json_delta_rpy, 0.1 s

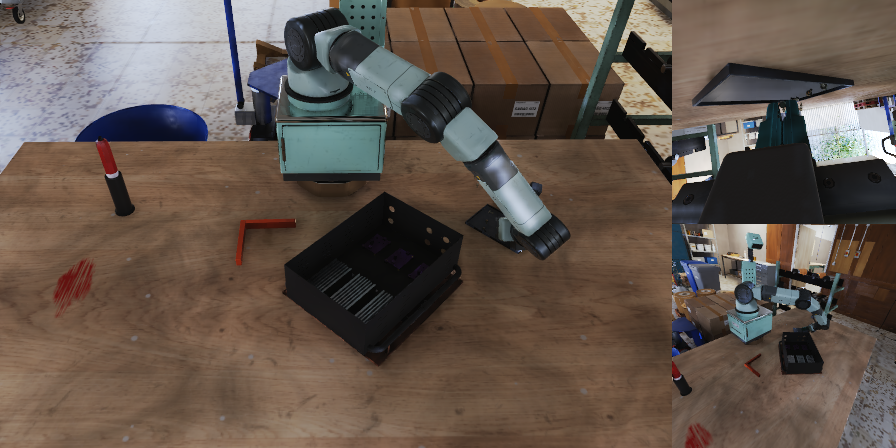R 236 407 34, -80 -1 -59, 2 -100 0, 6. Camera 1176 1 897, -74 1 -67, 1 100 0

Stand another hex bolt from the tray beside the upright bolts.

{"arm": {"position": {"x": -3.9, "y": 3.0, "z": 1.9}, "rotation": {"roll": 0.0, "pitch": -1.8, "yaw": -1.1}, "grip": 0.04}}
